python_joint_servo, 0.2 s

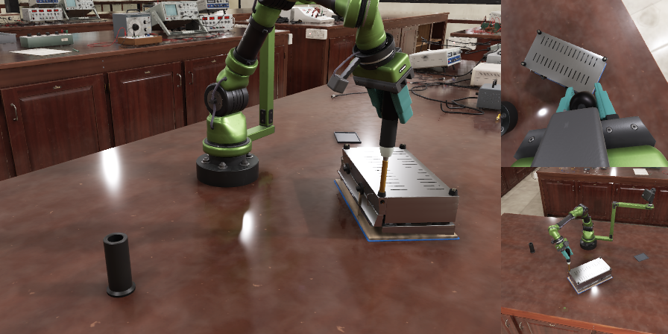R joints 2 28 -29 75 10 109 -144, 469 -61 264, 14 51 -85, 97 -26 0, 39. Camera 789 -906 479, -58 74 -35, 79 62 0
arm.servo_j([0.035, 0.497, -0.512, 1.311, 0.167, 1.898, -2.507])
arm.gripper.move(0.039)

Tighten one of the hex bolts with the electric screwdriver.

arm.servo_j([0.033, 0.500, -0.512, 1.322, 0.174, 1.884, -2.508])
arm.gripper.move(0.029)
